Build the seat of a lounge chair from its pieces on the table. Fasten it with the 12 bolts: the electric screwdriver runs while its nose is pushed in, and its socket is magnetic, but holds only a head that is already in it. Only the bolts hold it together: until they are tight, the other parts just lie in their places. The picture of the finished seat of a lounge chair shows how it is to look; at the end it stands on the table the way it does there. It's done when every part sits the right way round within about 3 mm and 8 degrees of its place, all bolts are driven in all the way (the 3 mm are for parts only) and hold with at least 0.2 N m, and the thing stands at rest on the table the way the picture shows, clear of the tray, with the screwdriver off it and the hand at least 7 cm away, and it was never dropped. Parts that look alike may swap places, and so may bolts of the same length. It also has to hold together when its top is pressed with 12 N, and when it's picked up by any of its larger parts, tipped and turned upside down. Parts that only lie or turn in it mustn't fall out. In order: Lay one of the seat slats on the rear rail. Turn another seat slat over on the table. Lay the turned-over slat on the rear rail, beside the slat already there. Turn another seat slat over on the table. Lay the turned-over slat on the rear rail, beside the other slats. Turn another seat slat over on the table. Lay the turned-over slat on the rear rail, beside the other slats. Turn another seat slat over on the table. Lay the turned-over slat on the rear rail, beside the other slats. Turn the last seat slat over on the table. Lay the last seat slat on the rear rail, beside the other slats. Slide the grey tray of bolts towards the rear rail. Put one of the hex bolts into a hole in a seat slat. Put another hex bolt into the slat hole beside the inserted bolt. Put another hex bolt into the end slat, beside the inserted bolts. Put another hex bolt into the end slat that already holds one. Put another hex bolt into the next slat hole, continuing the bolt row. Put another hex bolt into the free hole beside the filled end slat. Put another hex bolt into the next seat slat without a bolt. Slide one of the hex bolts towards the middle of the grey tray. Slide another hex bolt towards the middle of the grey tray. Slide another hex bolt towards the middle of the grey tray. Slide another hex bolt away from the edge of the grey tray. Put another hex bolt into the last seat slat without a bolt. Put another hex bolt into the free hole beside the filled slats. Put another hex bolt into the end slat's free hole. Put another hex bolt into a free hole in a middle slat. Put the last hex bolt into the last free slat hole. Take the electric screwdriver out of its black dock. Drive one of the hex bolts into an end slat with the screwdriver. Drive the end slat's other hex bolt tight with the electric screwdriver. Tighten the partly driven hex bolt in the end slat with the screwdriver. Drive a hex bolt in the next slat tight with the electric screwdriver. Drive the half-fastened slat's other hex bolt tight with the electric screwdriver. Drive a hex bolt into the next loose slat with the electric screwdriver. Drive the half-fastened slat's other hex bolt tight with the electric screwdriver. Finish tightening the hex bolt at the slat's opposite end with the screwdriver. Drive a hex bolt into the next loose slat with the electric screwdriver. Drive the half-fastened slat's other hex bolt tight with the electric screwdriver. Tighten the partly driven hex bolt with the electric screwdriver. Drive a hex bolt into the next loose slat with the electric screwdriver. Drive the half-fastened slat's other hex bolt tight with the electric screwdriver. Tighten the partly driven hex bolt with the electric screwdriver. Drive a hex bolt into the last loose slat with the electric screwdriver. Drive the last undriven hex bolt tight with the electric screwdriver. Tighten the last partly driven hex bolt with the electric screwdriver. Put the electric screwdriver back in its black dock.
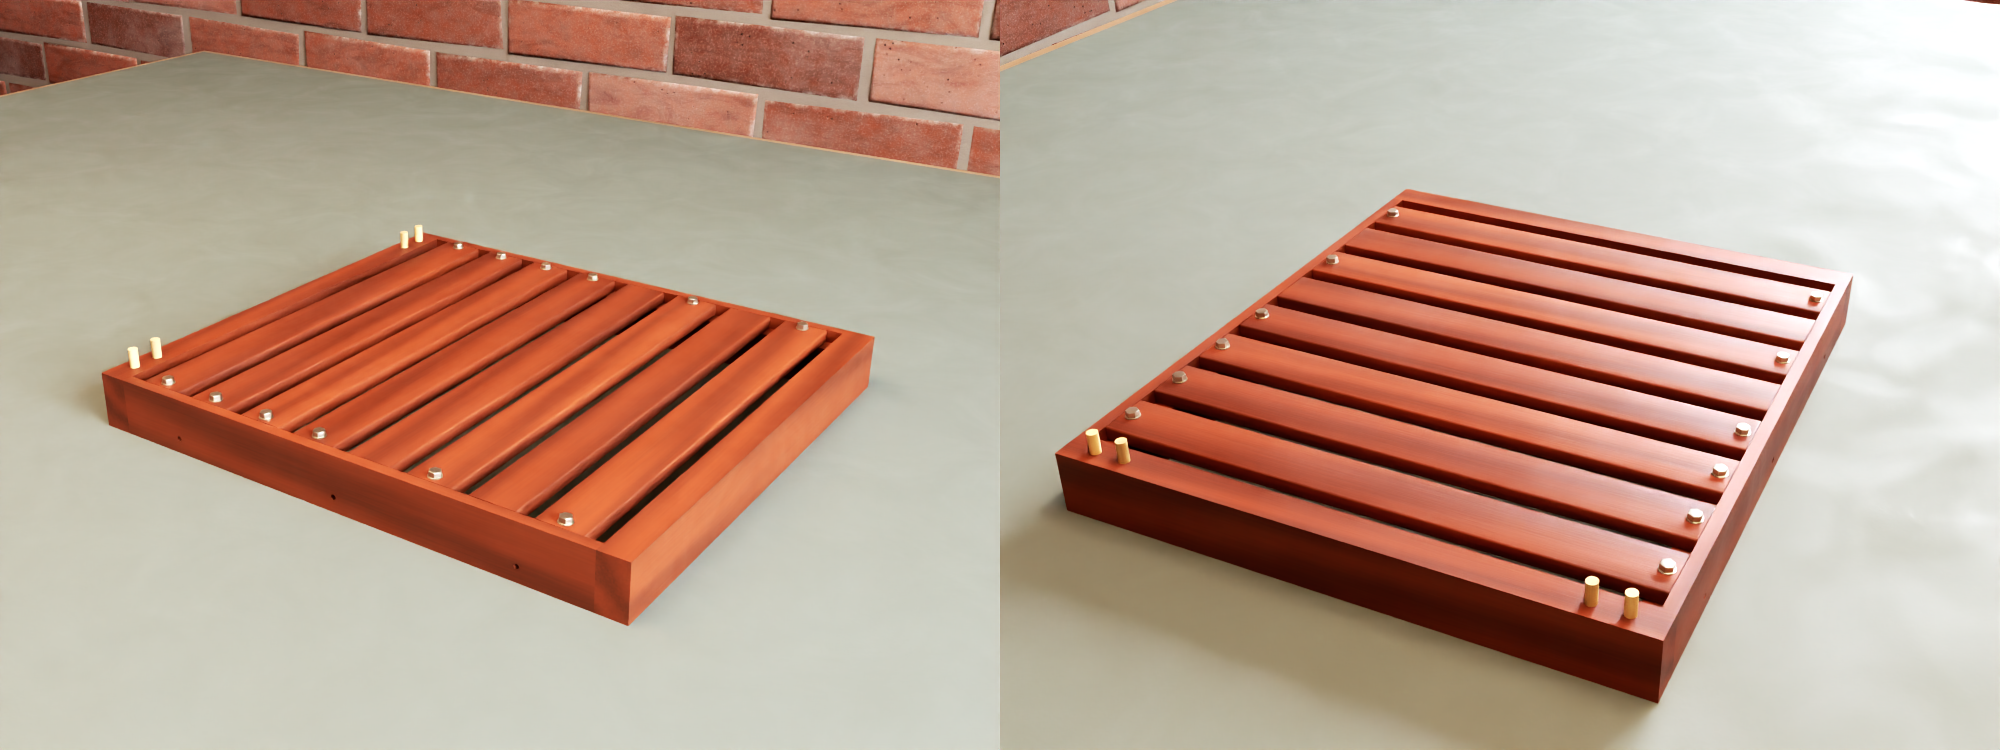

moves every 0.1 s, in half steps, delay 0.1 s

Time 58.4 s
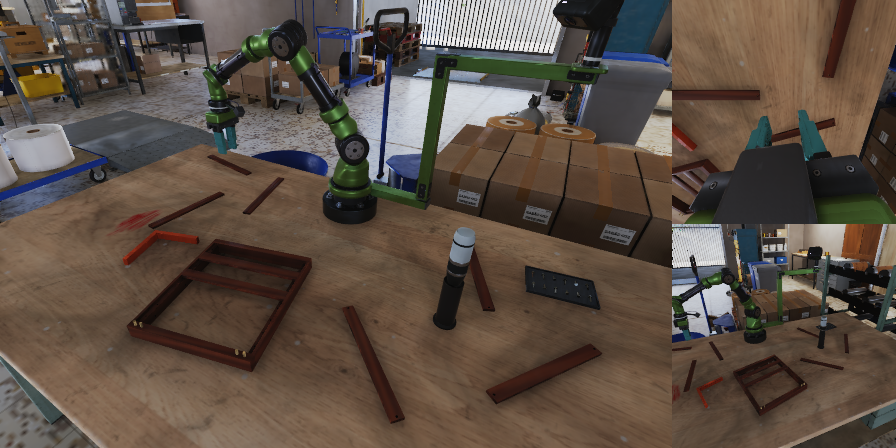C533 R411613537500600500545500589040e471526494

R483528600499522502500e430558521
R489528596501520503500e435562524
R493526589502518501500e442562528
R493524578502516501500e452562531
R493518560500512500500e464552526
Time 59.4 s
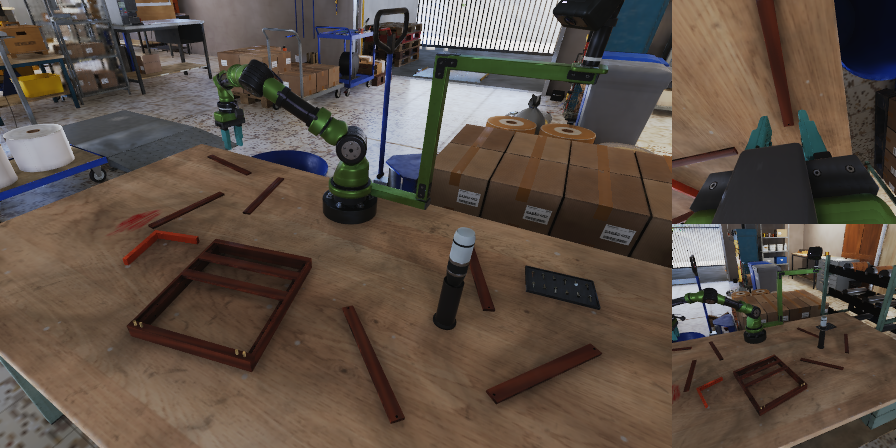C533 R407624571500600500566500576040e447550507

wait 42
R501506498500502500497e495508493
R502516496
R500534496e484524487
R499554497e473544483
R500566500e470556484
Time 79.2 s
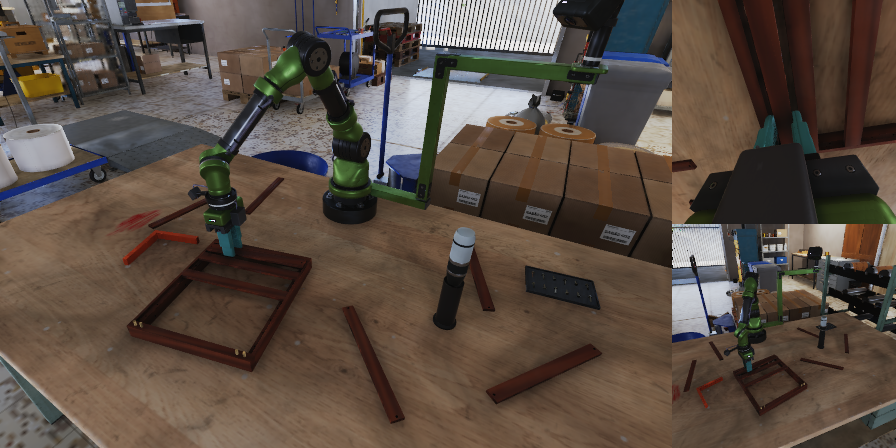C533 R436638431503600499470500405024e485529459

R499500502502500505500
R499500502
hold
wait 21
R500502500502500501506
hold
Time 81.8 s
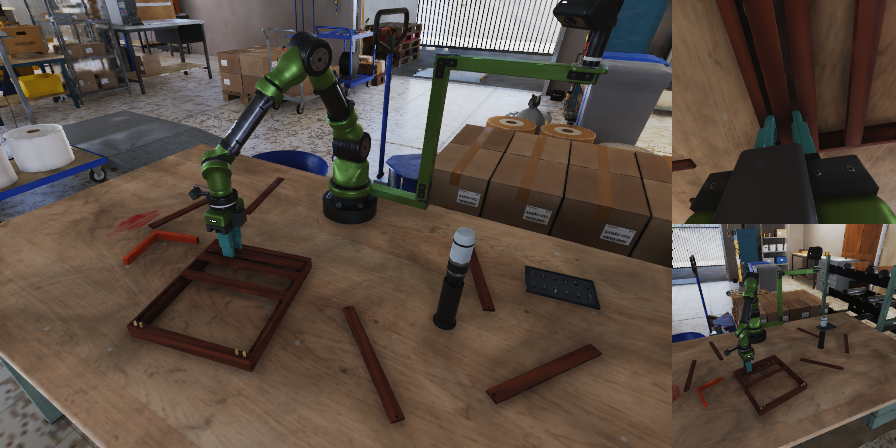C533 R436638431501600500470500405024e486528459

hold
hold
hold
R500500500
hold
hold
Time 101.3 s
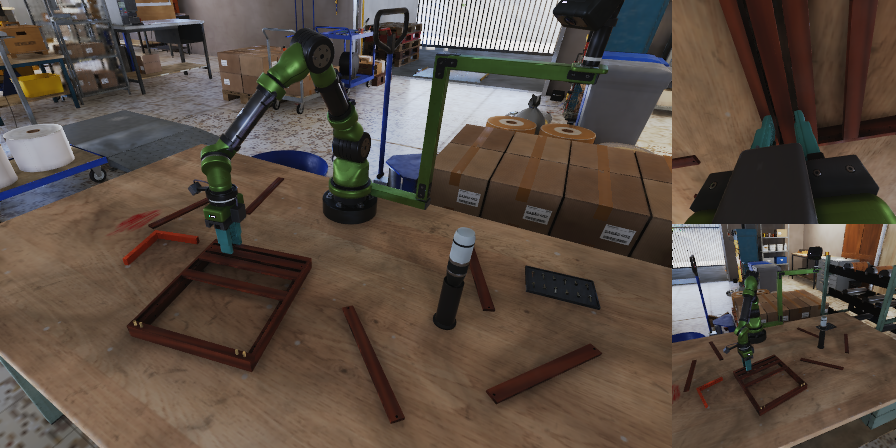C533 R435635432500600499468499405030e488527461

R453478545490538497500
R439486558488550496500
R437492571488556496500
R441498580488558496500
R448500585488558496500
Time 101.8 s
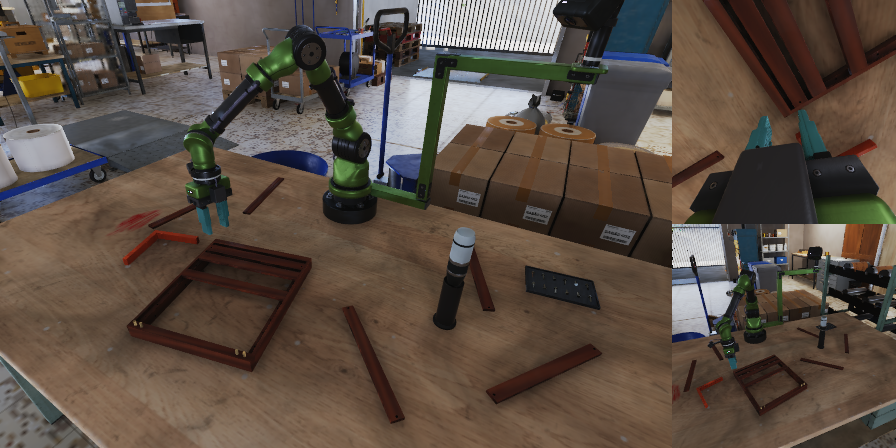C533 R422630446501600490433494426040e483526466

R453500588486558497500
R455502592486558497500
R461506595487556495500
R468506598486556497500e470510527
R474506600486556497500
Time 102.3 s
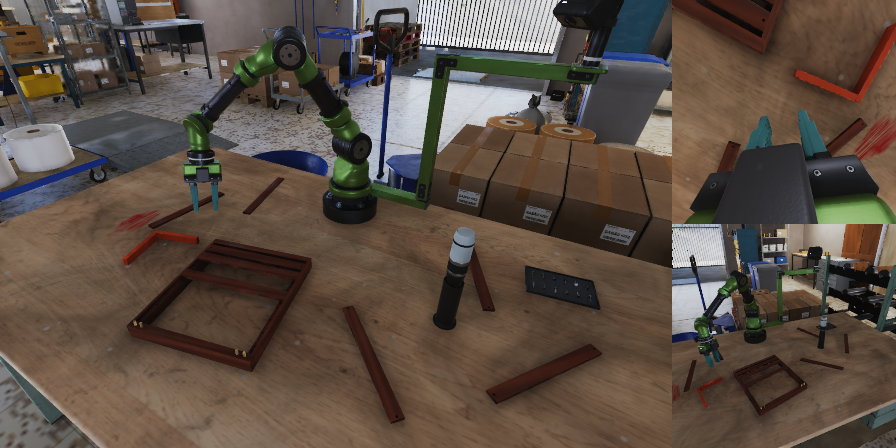C533 R409630471496597478404490474040e473528475

R479506600486554497500
R483508600486554497500
R488510598486554497500
R491514597486552497500
R496514588488548498500
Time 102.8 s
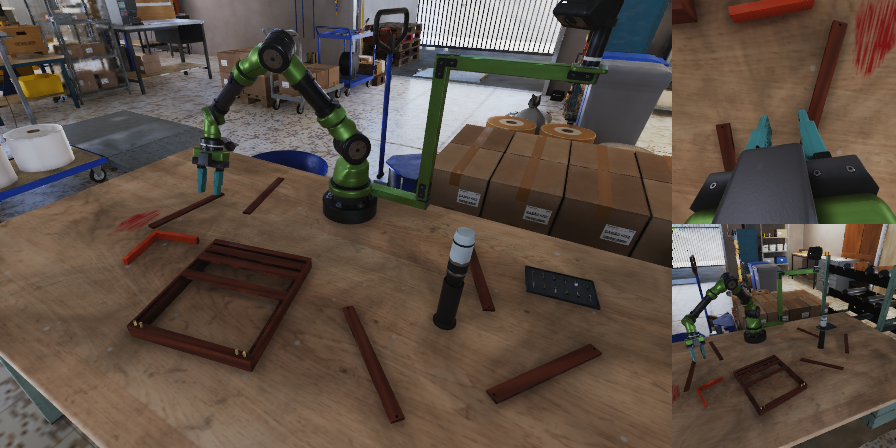C533 R404632499485594469404494528040e465531485

R500514577489540499500
R500510555491530500500
R500506534494518499500
R500502518498508499500e492508502
R499500506500504500500
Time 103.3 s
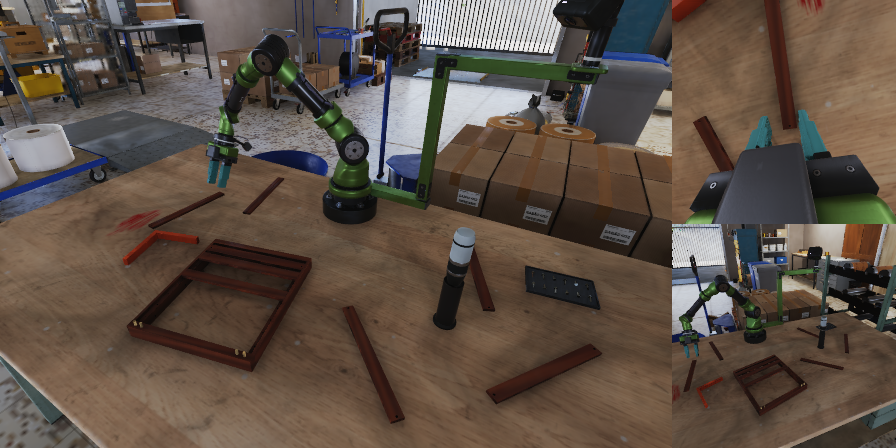C533 R403635517475591466419500558040e460534493

hold
hold
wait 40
R500500500500500500497
R498504499500500500496
R497510501500500500508
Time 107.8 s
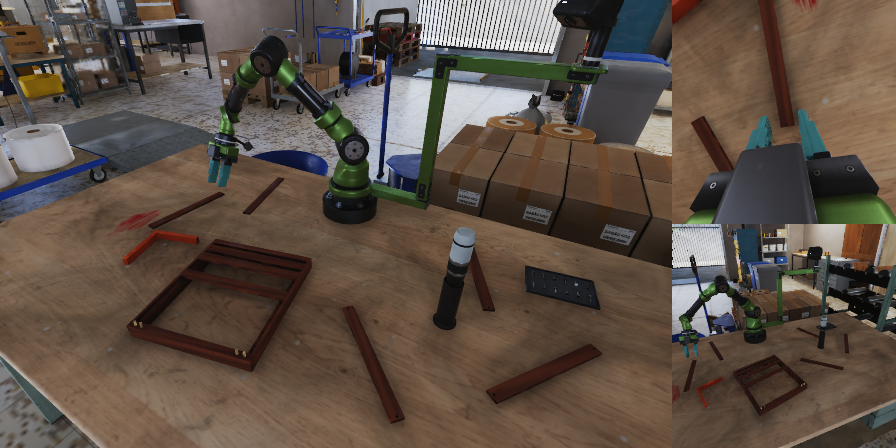C533 R403635518475591466420500560040e459535493

R498520504
R498530504
R499532502
R500528500500500500497
R502518501
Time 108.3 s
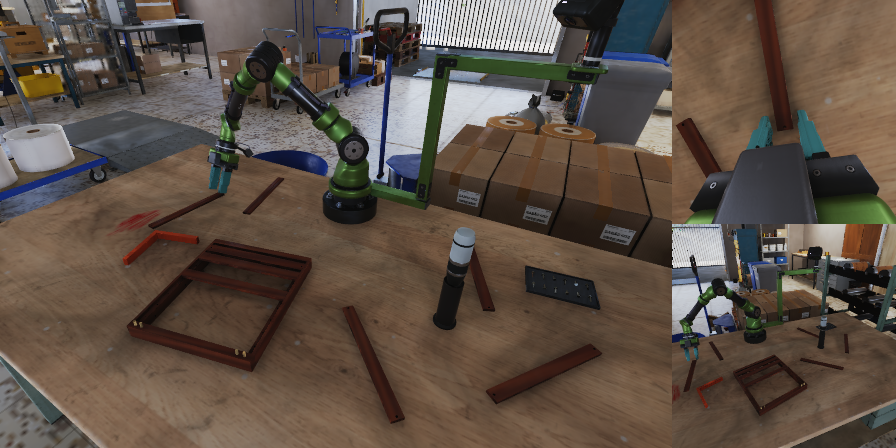C533 R402642518475591466420500560038e456538494

R501510498
R501504498500500500496
R500502500
R500500500500500500497
hold
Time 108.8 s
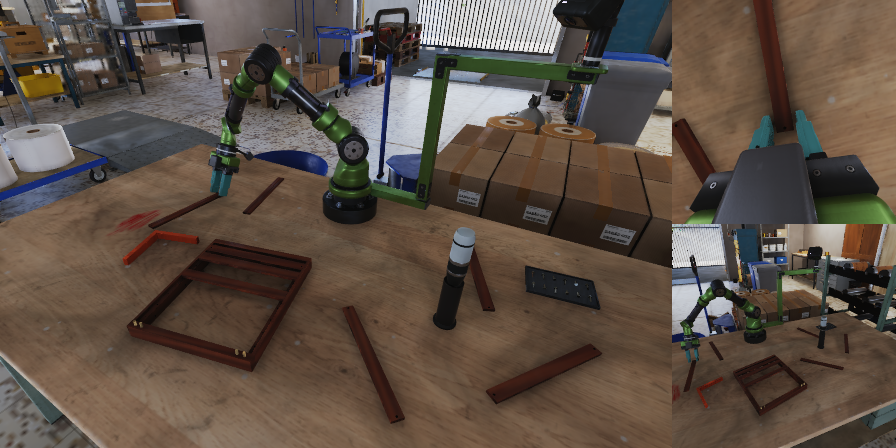C533 R403644518475591466420500560031e455539495

R500500500500500500497
hold
R500500500500500500497
hold
R500500500500500500497
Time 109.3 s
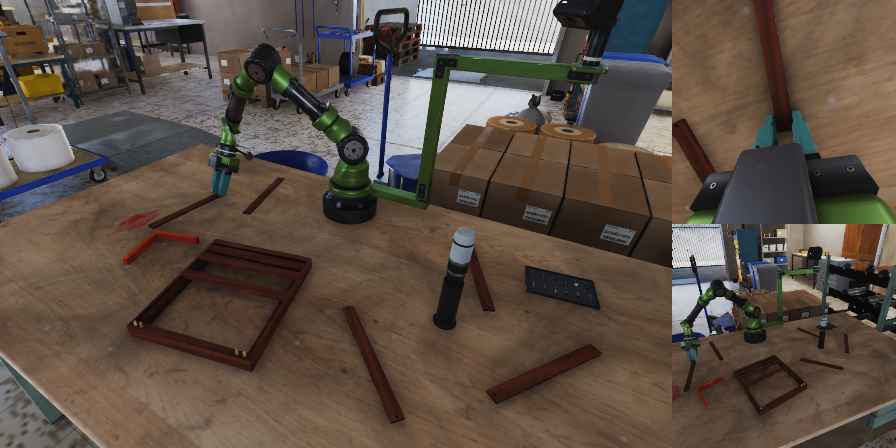C533 R403644518475591466420500560025e455539495

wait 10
R500496500
R500490500
R501478498
R500466500501498498500
R503456504506498497500
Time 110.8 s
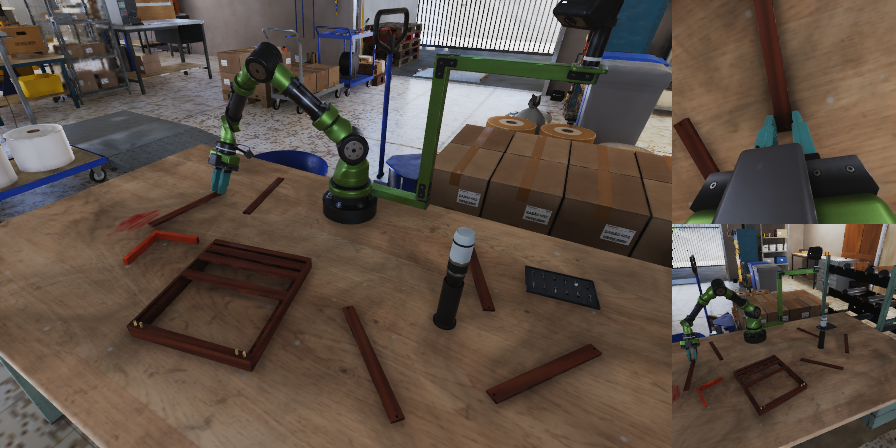C533 R403642518475591466420500560024e456538494

R503446506511498492500
R506436506518494487500e528478465
R510426507525492484500
R513424509526492482500
R514422508528492481500
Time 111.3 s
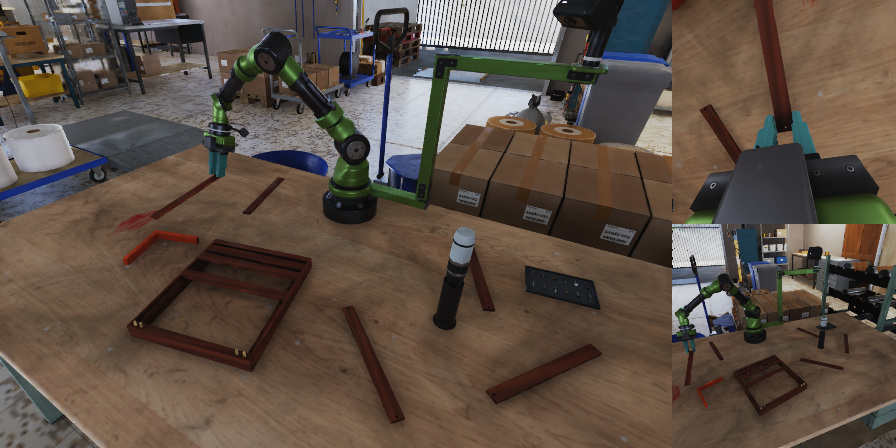C533 R404626520485596479417499556024e464532487

R514424508531492480500
R513428509531492480500
R513428509530492482500e513498471
R514428508530490482500
R515434506530490482500
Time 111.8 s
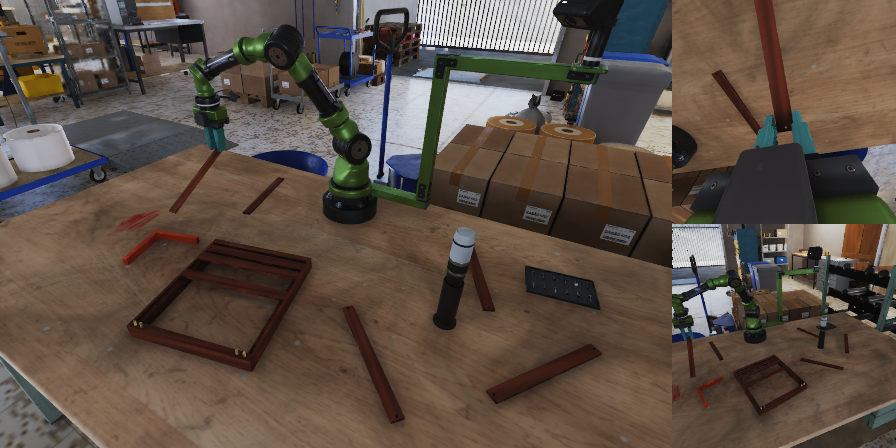C533 R408604522503600507413499550024e471528479

R517440507530492482500
R517446507532492483500
R515448506534490484500
R514452508533490486500
R513456509531492485500e504510468
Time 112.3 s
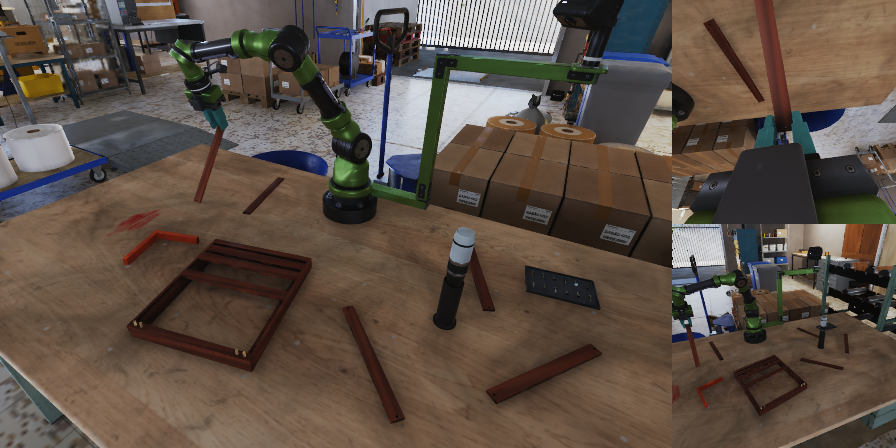C533 R413588524516591537409499541024e475528472

R515462510533492486500
R518468509533492486500
R518472509533492486500
R513478509533492488500
R513486509533492488500
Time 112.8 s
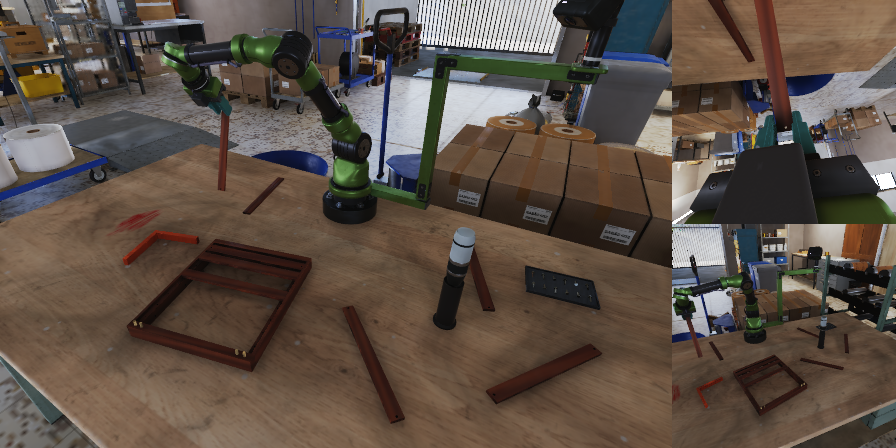C533 R417577527523572565406500534024e477530464

R516492508533492488500
R516500508535492489500
R514508508534490491500
R514516508534490491500e505534453
R514526508534492491500
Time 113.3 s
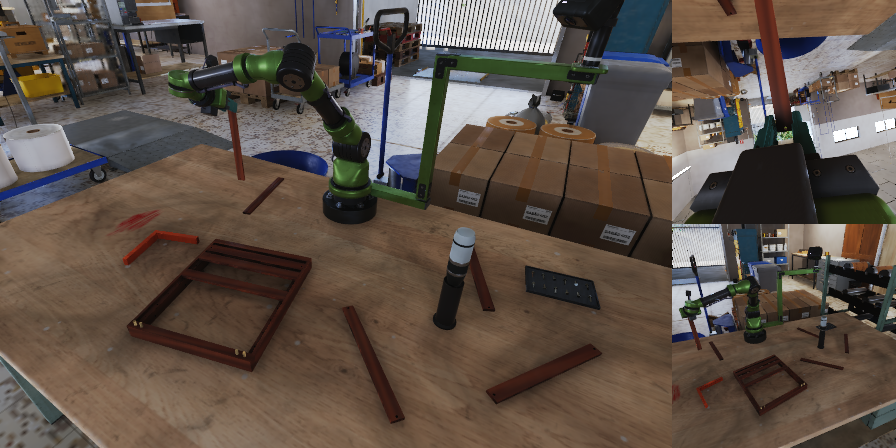C533 R421576529523545587403500526024e480535453

R514534508529494493500
R510538507523494494500
R506538501515496497500
R502534492
R498526478493498501500
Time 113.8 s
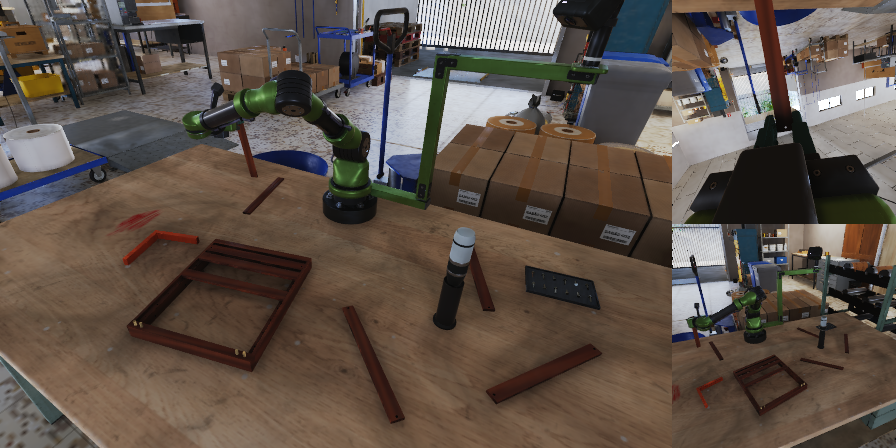C533 R424585531519520596402500519024e478546442

R495522463480500503500
R490526447472500506500
R487534434465500506496
R488536430462500507508
R488536430462500507500
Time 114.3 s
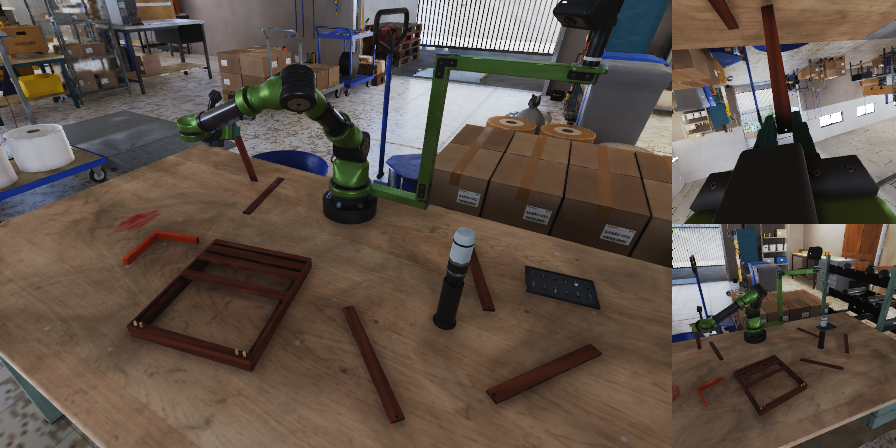C533 R422592519517538591402500519024e481542444

R488538433462500507500
R487538434462500507500
R488540437462500507500e502484517
R489544440462502507500
R490548447462500507500
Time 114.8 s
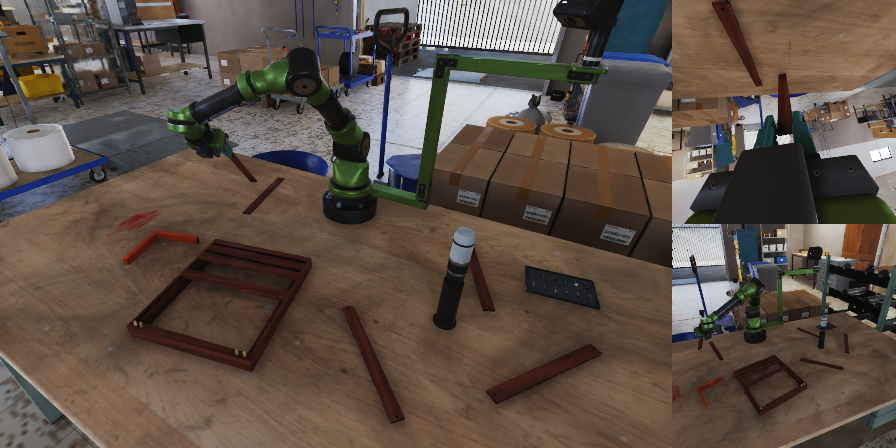C533 R419603501514568572402500519025e483536450

R490550451464500508500
R491554457464500508500
R492556464462500507500
R494560469462500507500
R494566474464500508500
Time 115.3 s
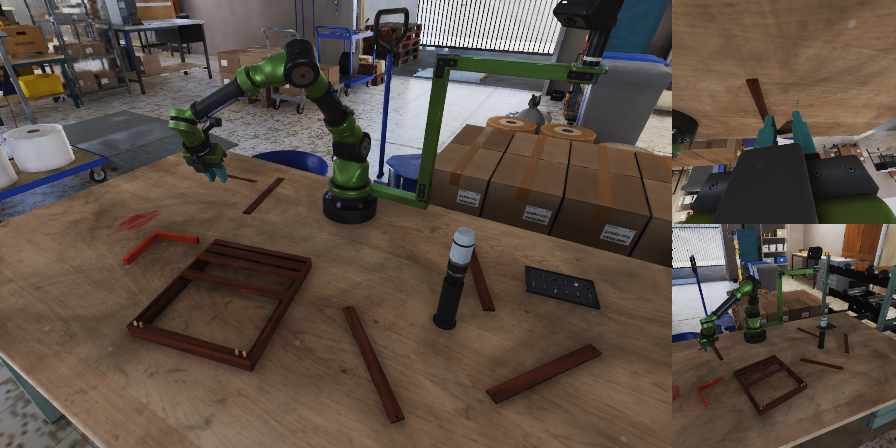C533 R416617488509589544402500519024e481532456

R496570478464500508500
R499568481467500507500
R502562488469500506500e475502521
R502556492474500506500
R501548498479500505500
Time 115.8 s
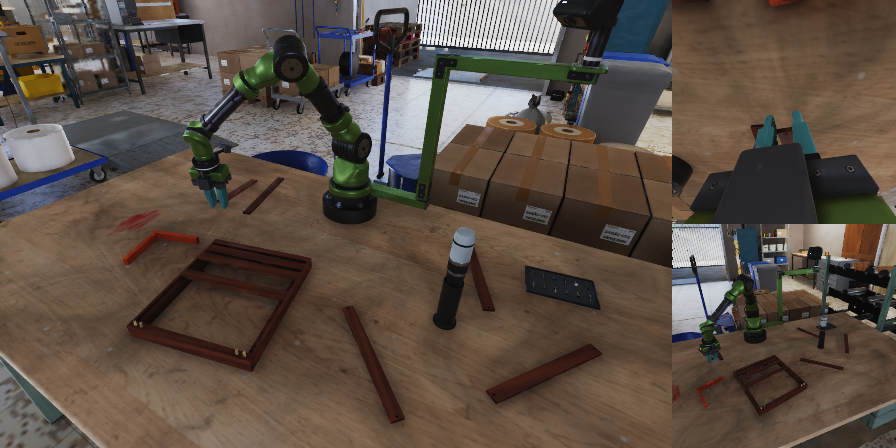C533 R416636482503599513402500519025e475532463

R499536502486500501500
R499524502490500502500
R499516502495500502500
R499508502497500501500
hold
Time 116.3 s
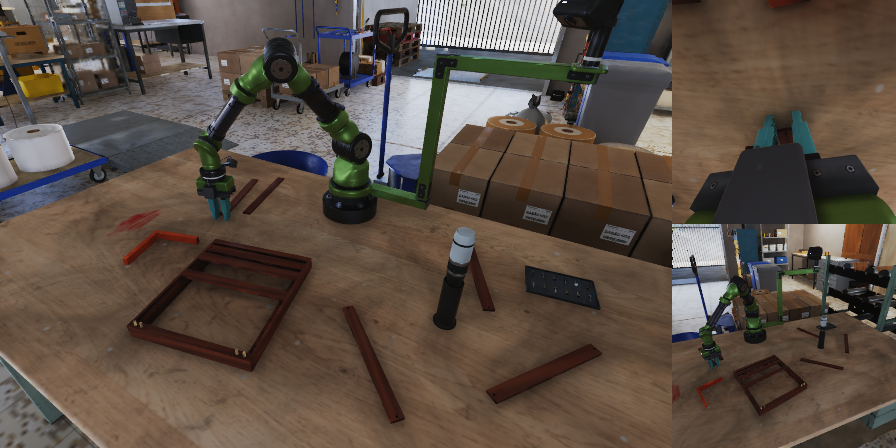C533 R415645482500600501402500519024e469533468

hold
hold
hold
R500500500500500500516
hold
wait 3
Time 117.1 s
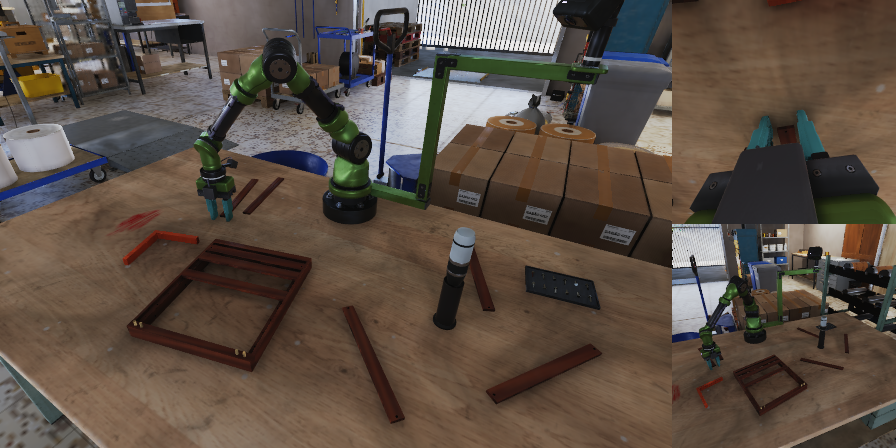C533 R415646482500600500402500519040e469533468

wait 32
R500494500
R500486500
R498474504
R499464511
R502454526
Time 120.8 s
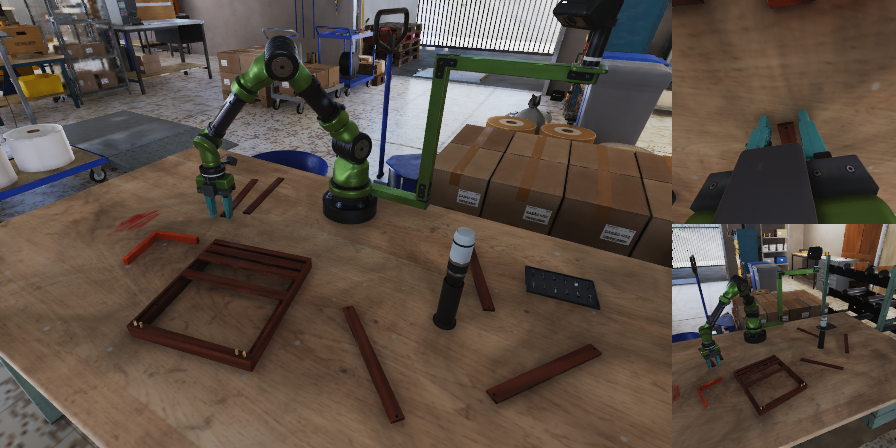C533 R415642482500600500402500519040e470532469

R504448543
R505448564
R508452574
R516458581
R522468582
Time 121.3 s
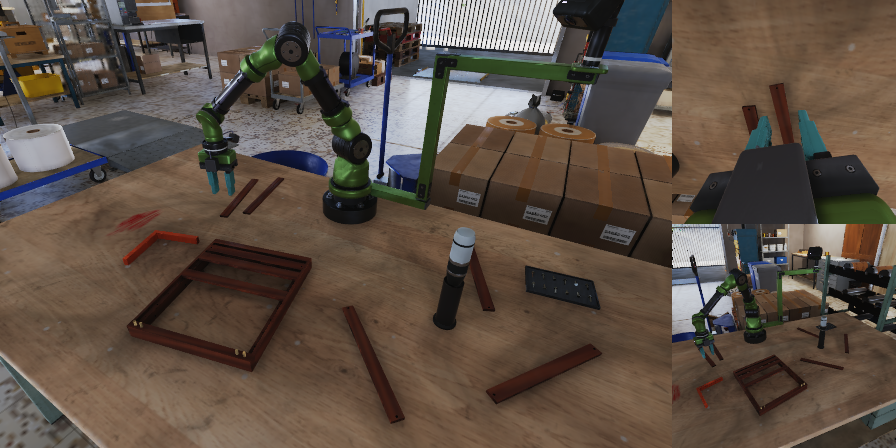C533 R416629496500600500402500519040e476525477

R523480576
R520490560
R514496542
R507500524
R503502511
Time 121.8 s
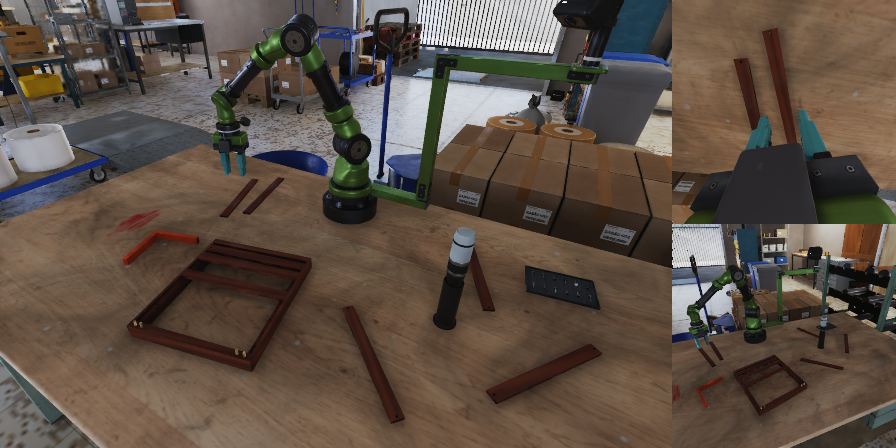C533 R422624514500600500402500519040e479522485

hold
R500500500
hold
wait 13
R500506500500500500497
R497516501
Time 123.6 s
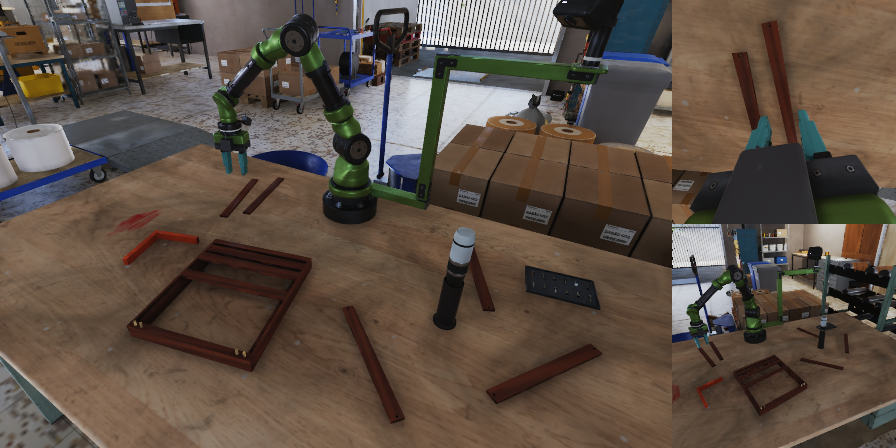C533 R422624515500600500402500519040e479522486

R498532499e476514490
R501552498
R501566498
R497566501
R497554501
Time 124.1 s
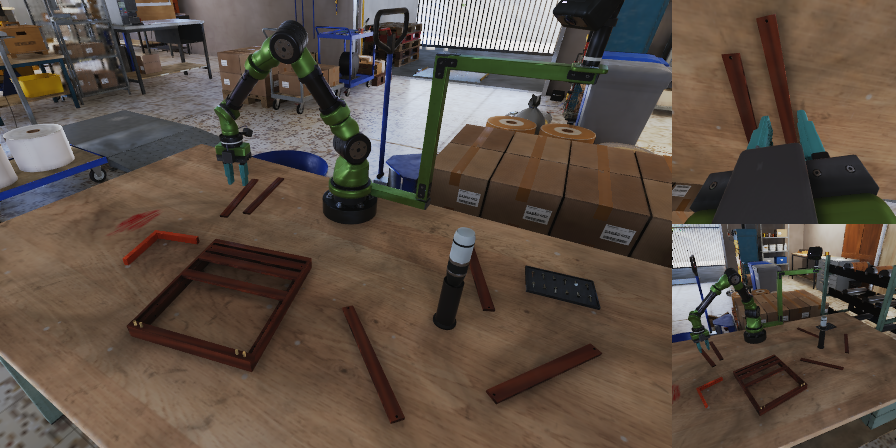C533 R422635515500600500402500519037e472526484

R499540502
R501526503500500500503
R502514501
R501506498
hold
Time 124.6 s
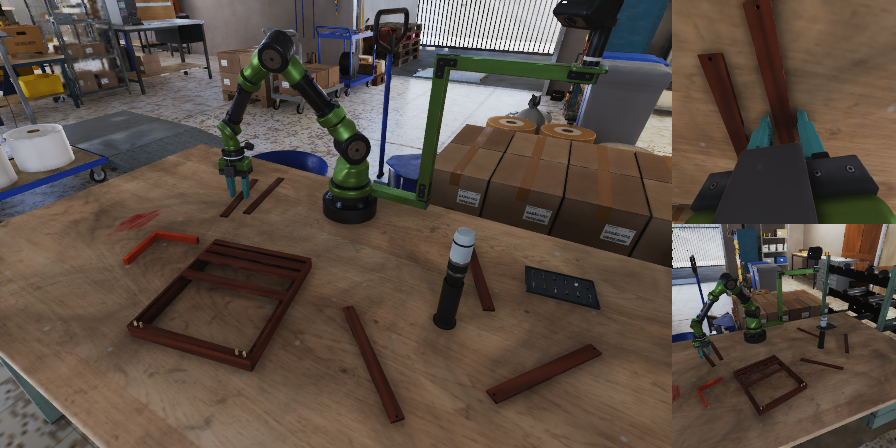C533 R422645516500600500402500519037e465531485

R500500500500500500503
R500500500500500500497
R500500500
R500500500500500500497
R500500500500500500497
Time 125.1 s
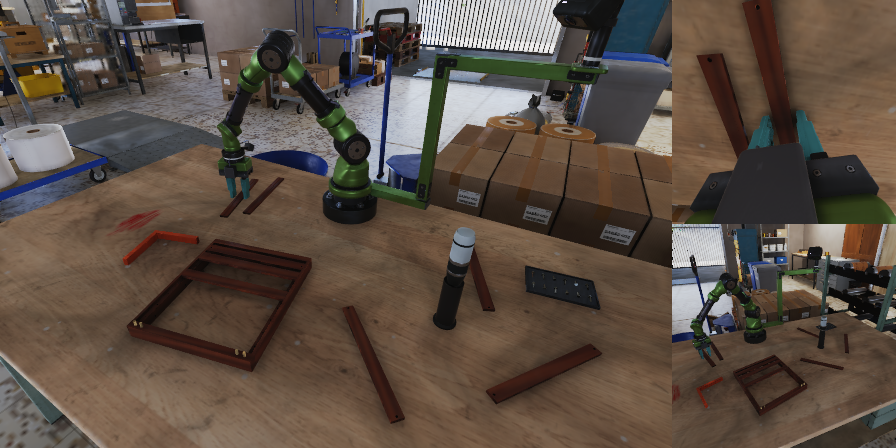C533 R422645515500600500402500519034e465531485

hold
hold
hold
hold
R500498500500500500497
hold
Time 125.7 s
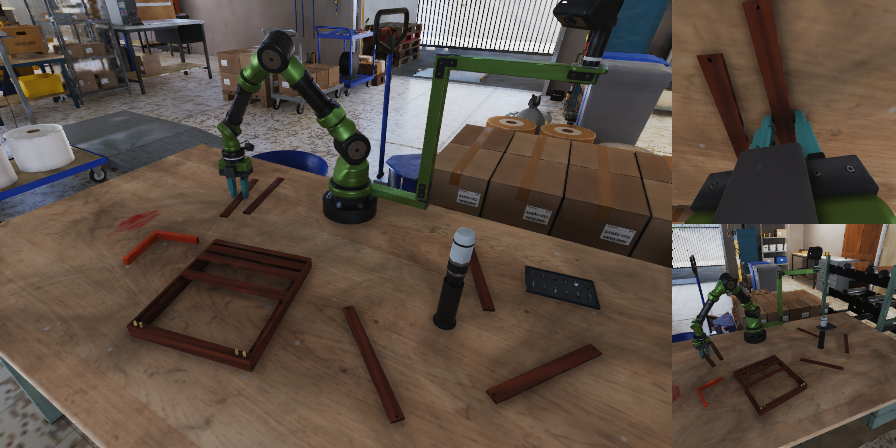C533 R422645515500600500402500519031e465531485

R500500500500500500497
hold
R500500500500500500497
hold
R500500500500500500497
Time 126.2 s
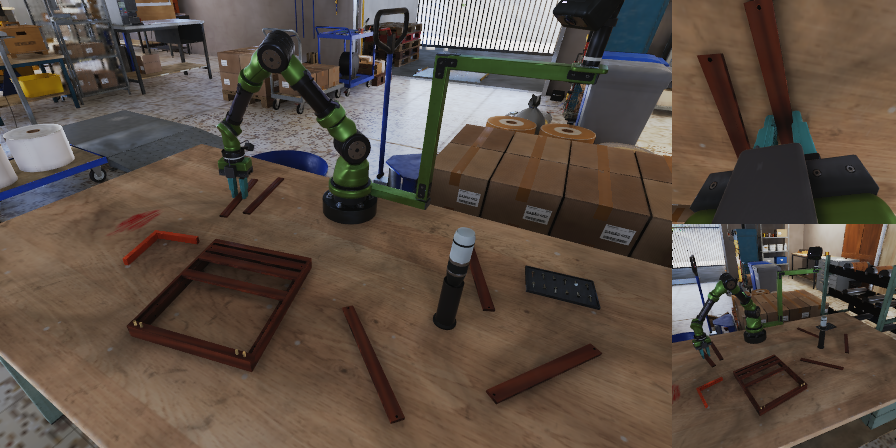C533 R422645515500600500402500519024e465531485

R500500500500500500497
R500500500500500500497
hold
R500500500500500500497
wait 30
R500496500
R502490501
R500478500
R498466499
R496458491500498500500
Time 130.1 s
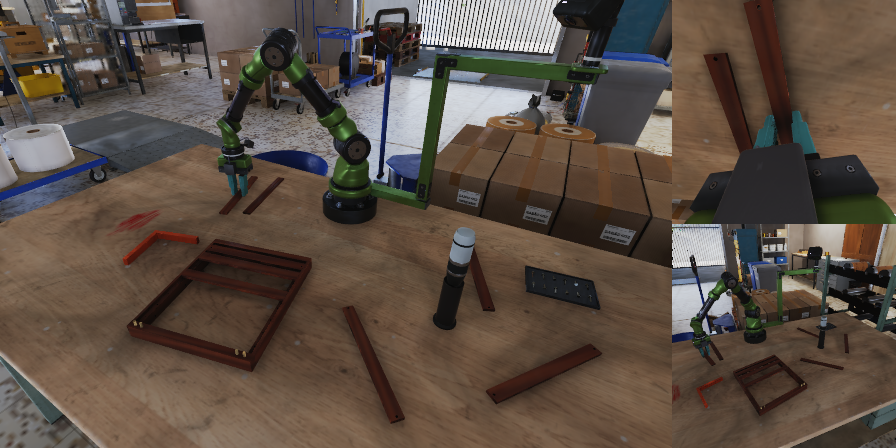C533 R422642515500600500402500519024e467530485

R495456479500492500500
R490456459500484500500
R486460438500476500500
R483466421498468499500e526490477
R480470410498464499500
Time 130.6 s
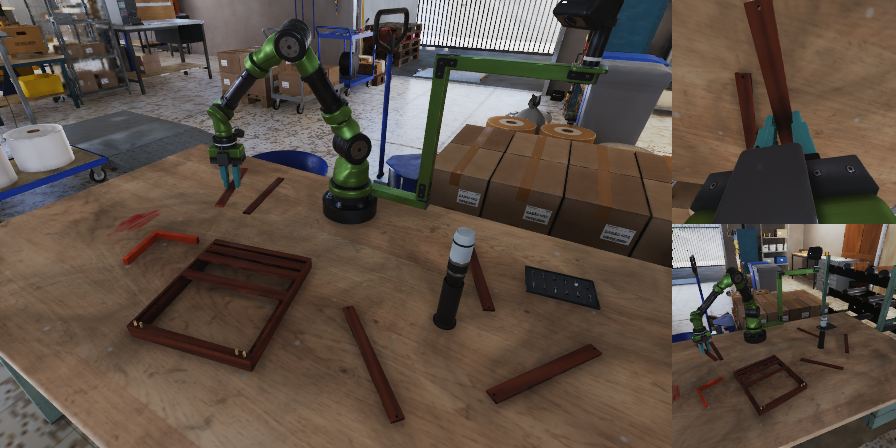C533 R419630504500600500400500504024e475525482

R485476406498462499500
R493480403498462499500
R501484401498462499500
R507486397498462499500
R513488396497462501500
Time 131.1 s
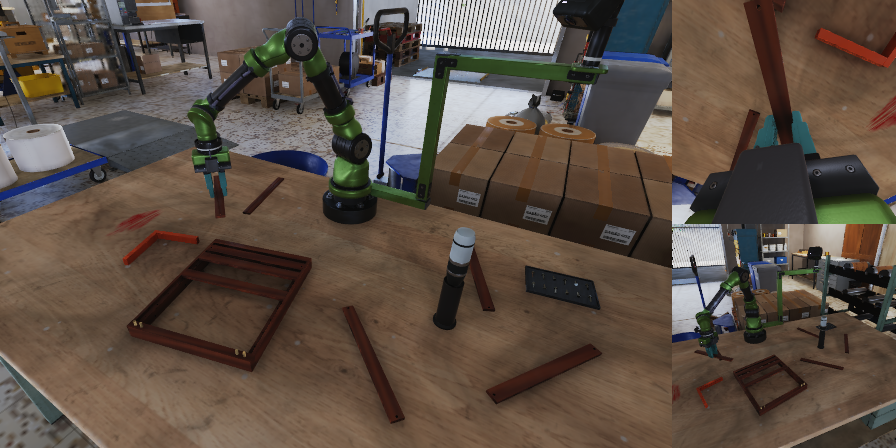C533 R417624477501600499405501468024e481523476

R515490395497462501500
R519492397500462500500
R521494398500462500500
R525494402498464499500e512506470
R534496407498464499500
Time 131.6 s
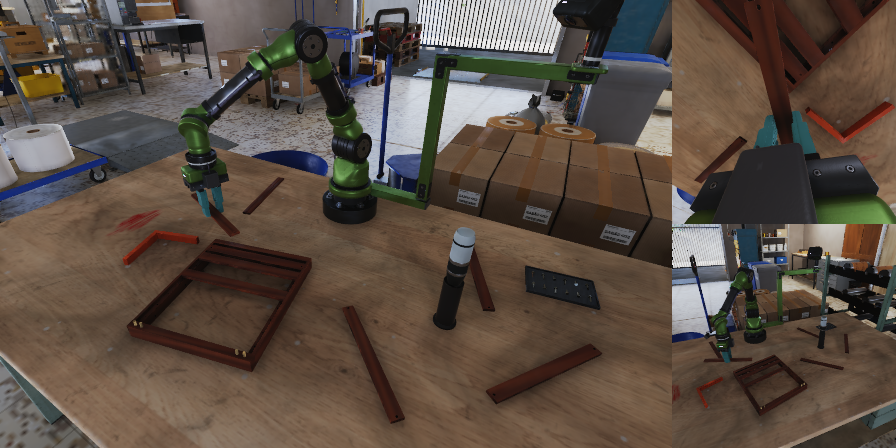C533 R422621448501600499424500436024e484524471

R543500412498464499500
R551502414498464499500
R558504417498464499500
R560506421498464499500
R554508429498468499500
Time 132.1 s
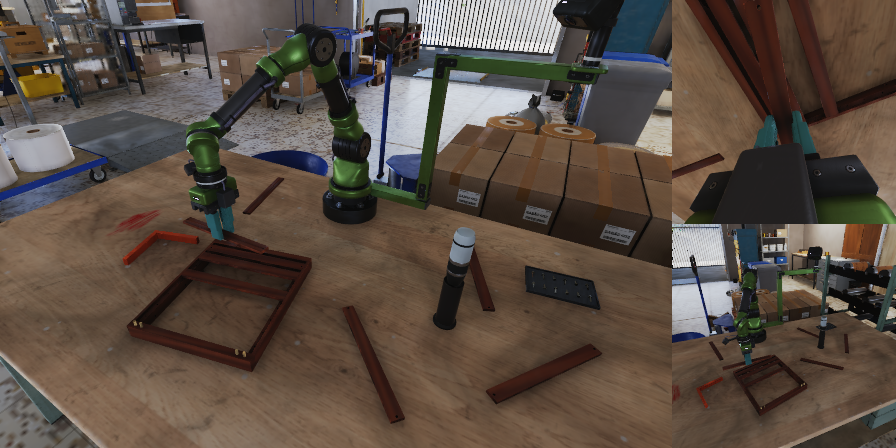C533 R436622424503600499450500413024e488525464

R548510440500472500500
R538510455500480500500
R525506470498488499500
R514502487498494499500
hold
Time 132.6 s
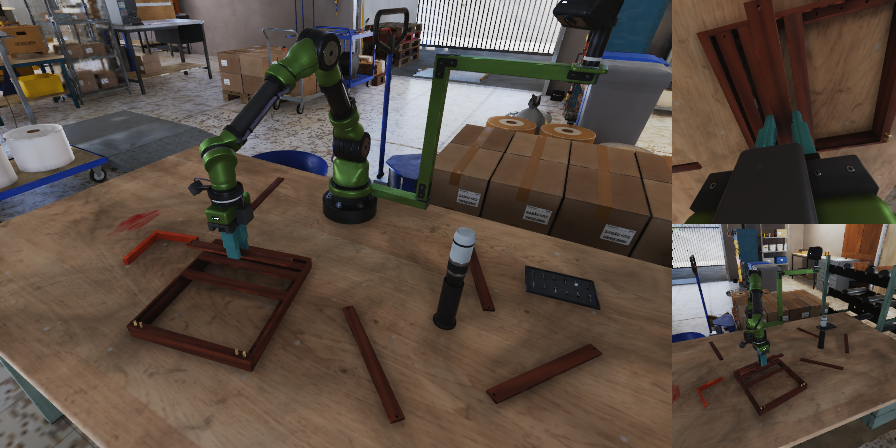C533 R446624411503600499469500405024e491526459

R501500498
R498500499500500500500
R500500500
hold
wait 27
R498506499
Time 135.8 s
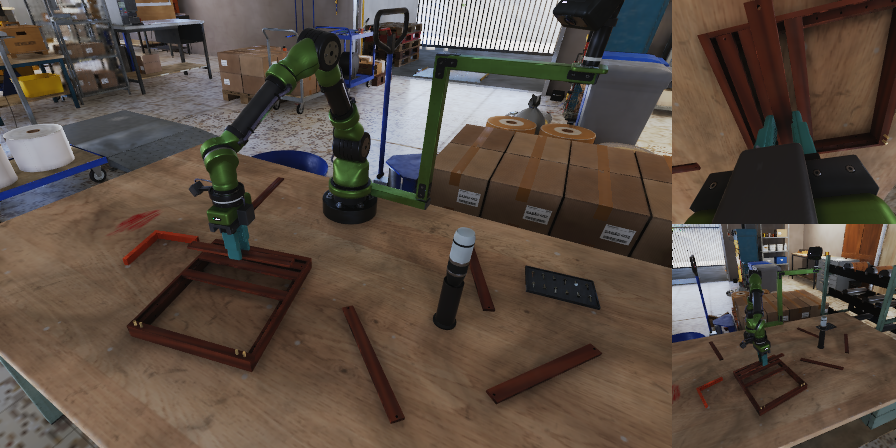C533 R447624411503600499469500405024e491526459

R499514497
R499528497
R500546500
R500548500
R500538500
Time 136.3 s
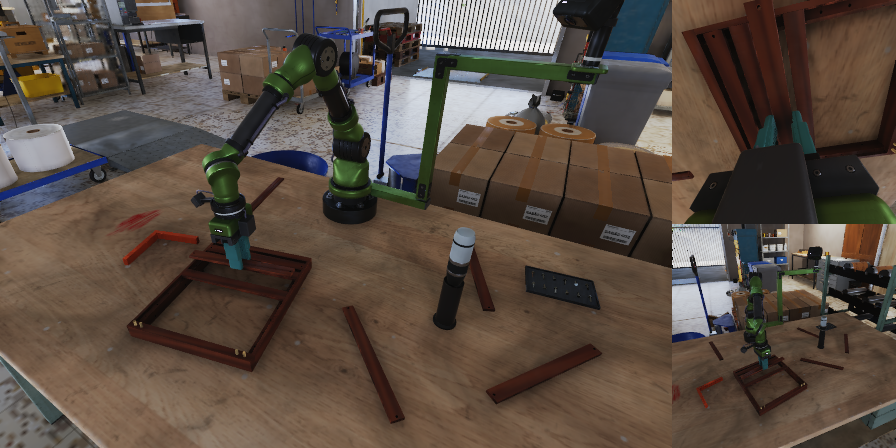C533 R447632410503600499469500405024e489529457

R500524500
R500514500
R497508501
R496504503
R497502501
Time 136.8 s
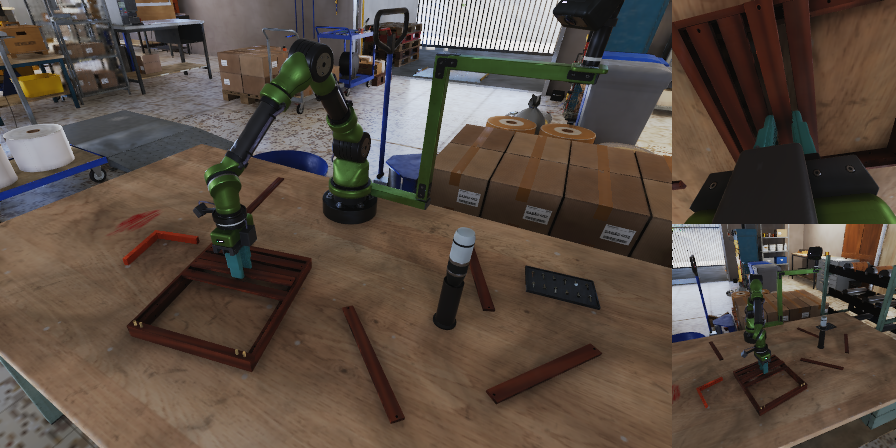C533 R446637410503600499469500405024e487531454

R497502501501500503500e508502493
R497504501502500505500
R500504500502498505500
R500504500
hold
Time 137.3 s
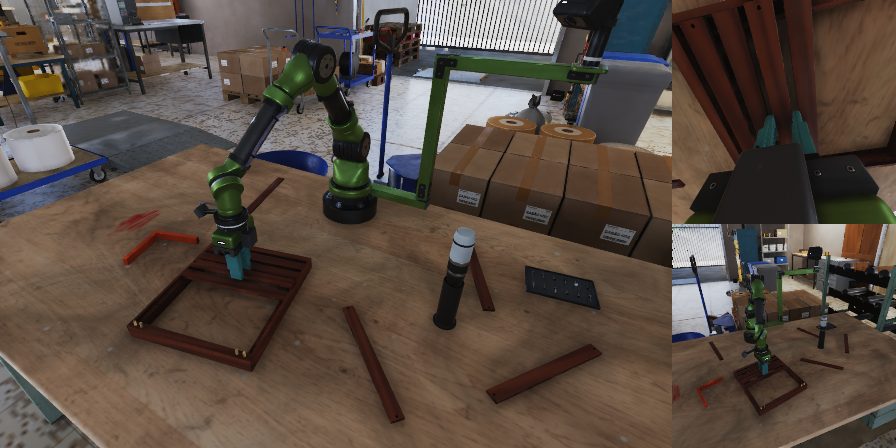C533 R446638410500600500470500405024e488531453

R498502499
hold
hold
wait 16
R500500500502500501506
hold
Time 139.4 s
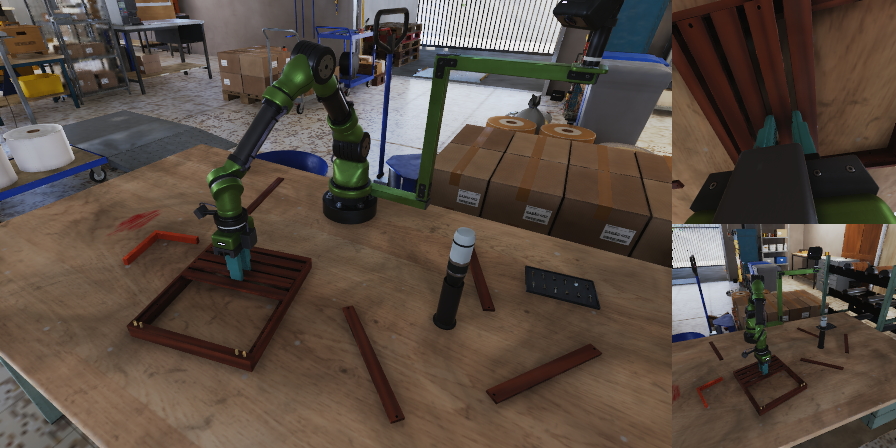C533 R446639410500600500470500405024e488531453

hold
hold
hold
hold
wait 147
R500496500
